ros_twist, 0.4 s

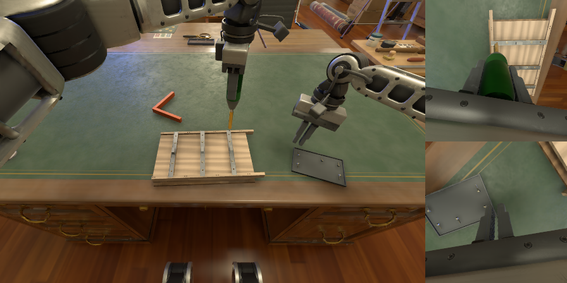R 454 -255 72, -13 17 -98, 47 88 9, 7. L 511 -54 204, 0 0 -100, -98 21 0, 37. Base. Head 0 50. Camera 117 0 465, 64 0 -77, 0 -100 0

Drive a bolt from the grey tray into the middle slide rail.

right_twist: {linear: {x: 0.002, y: -0.054, z: -0.046}, angular: {x: -0.33, y: -0.28, z: 0.26}}
right_gripper: {position: 0.009}
left_twist: {linear: {x: 0.001, y: 0.000, z: -0.001}, angular: {x: 0.00, y: 0.00, z: 0.00}}
left_gripper: {position: 0.000}
cmd_vel: {linear: {x: 0.000, y: 0.000}, angular: {z: 0.000}}
head: {pan: 0.00, tilt: 0.00}
